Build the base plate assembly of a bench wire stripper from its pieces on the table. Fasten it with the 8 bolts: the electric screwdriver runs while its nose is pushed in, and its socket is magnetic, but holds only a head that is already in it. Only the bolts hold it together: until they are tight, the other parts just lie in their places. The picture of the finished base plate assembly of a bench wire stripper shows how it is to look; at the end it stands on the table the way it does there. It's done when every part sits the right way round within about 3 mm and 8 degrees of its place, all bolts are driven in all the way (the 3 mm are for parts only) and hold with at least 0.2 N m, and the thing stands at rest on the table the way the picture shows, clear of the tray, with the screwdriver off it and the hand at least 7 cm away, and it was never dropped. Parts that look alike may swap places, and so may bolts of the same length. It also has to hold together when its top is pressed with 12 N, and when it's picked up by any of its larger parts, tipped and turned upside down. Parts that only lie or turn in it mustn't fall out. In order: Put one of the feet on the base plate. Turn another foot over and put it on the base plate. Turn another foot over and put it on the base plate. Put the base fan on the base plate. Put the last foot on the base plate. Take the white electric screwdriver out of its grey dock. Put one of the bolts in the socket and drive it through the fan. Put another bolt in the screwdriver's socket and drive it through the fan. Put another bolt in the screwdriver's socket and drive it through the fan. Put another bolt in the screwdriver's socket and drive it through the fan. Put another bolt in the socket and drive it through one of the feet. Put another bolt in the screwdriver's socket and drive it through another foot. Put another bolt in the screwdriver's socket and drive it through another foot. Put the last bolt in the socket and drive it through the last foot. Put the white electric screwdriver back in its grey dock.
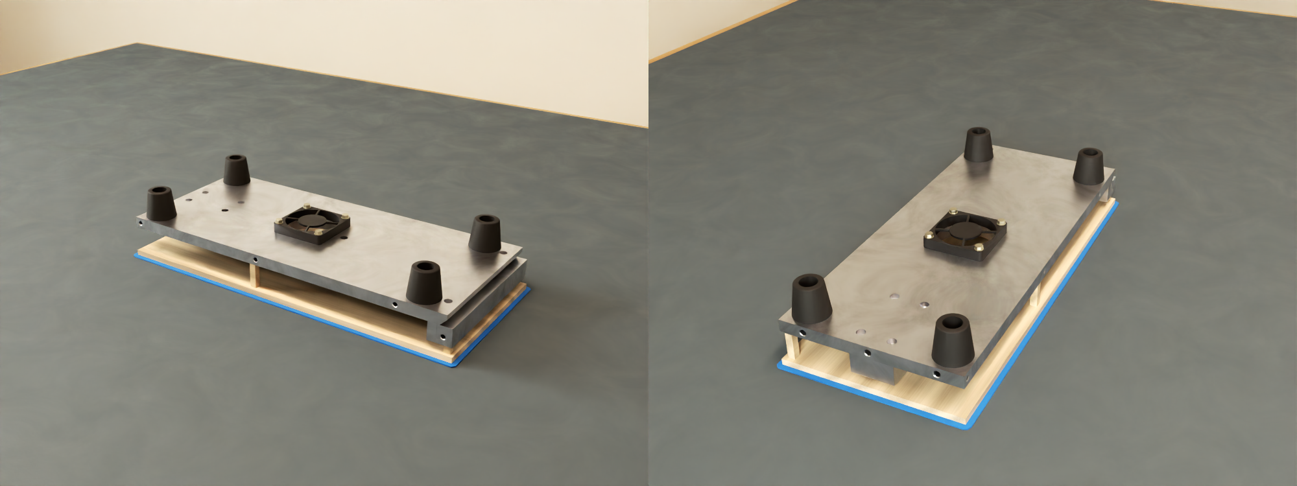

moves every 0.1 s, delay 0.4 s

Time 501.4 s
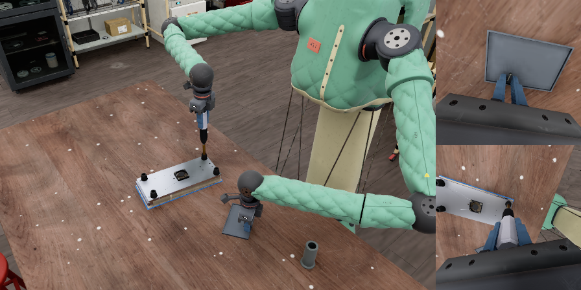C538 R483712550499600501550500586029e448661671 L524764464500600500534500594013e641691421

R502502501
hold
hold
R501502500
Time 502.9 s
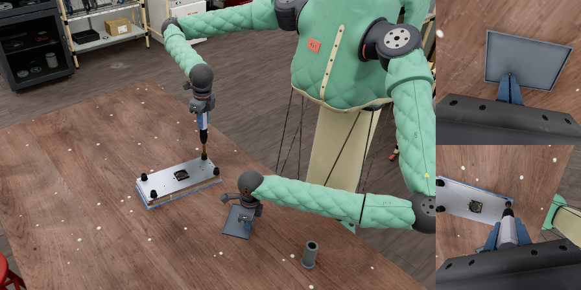C538 R483713550499600501550499586029e448662671 L524764464500600500534500594002e641691421

L486475515511504513500
L479474520516506520500
L473475526520508527500
L469474530522509532500
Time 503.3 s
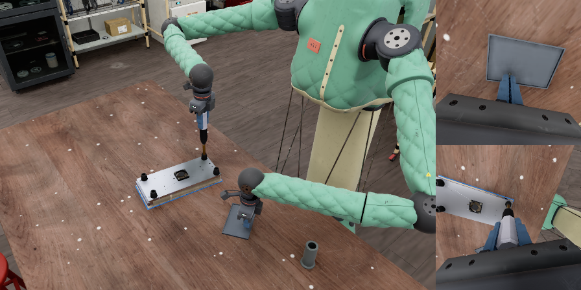C538 R483713550499600501550499586029e448662671 L523759465497600502535499594002e642690420

L468473530522509534500
R501503501 L467471530522508536500
L469470527521506536500
R501502501 L471470525519505535500
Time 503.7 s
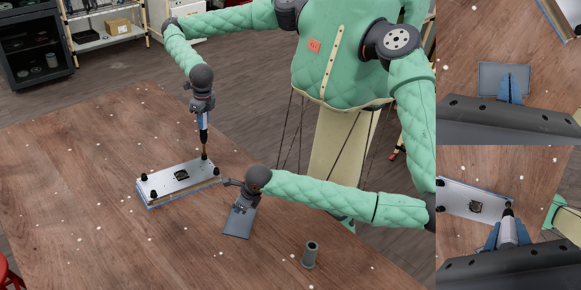C538 R483712550499600501550499586029e448662671 L513749474468591527546490588002e649691421

L475471522517503532500
L479475519514502528500
L485481514511500522500
L491488508507499513500
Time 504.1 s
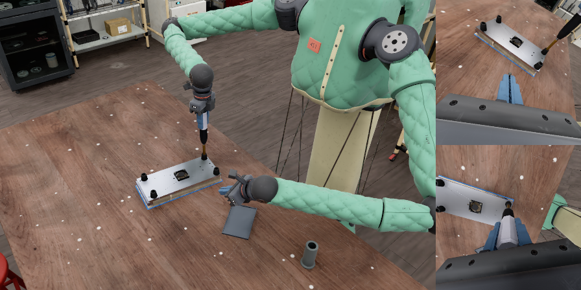C538 R483713550499600501551499586029e449662671 L499737487436553556561491579002e657701427

L497494504503500506500
L500497501501500502500
hold
hold
